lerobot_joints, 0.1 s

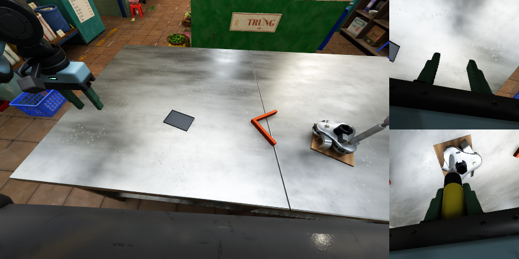R joints 25 119 9 103 -70 77 -133, 462 -504 237, 15 -9 -98, 51 86 0, 32. L joints 119 61 -72 108 93 -104 47, 489 333 171, 1 0 -100, -1 100 0, 49. Torso joints 329. Base. Camera 211 3 459, 57 3 -82, 5 -100 0
{"right_j1.pos": 24.9, "right_j2.pos": 118.8, "right_j3.pos": 8.5, "right_j4.pos": 103.1, "right_j5.pos": -69.7, "right_j6.pos": 76.9, "right_j7.pos": -132.7, "right_grip.pos": 29, "left_j1.pos": 119.0, "left_j2.pos": 61.2, "left_j3.pos": -72.3, "left_j4.pos": 107.9, "left_j5.pos": 93.1, "left_j6.pos": -104.3, "left_j7.pos": 47.2, "left_grip.pos": 45, "t1.pos": 329.5, "forward.pos": 0.0, "left.pos": 0.0, "turn_left.pos": 0.0}

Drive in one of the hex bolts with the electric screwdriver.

{"right_j1.pos": 24.7, "right_j2.pos": 118.7, "right_j3.pos": 8.4, "right_j4.pos": 103.2, "right_j5.pos": -69.9, "right_j6.pos": 76.7, "right_j7.pos": -132.6, "right_grip.pos": 1, "left_j1.pos": 118.9, "left_j2.pos": 61.3, "left_j3.pos": -72.3, "left_j4.pos": 107.9, "left_j5.pos": 93.1, "left_j6.pos": -104.2, "left_j7.pos": 47.2, "left_grip.pos": 45, "t1.pos": 329.5, "forward.pos": -0.1, "left.pos": -0.2, "turn_left.pos": 0.0}
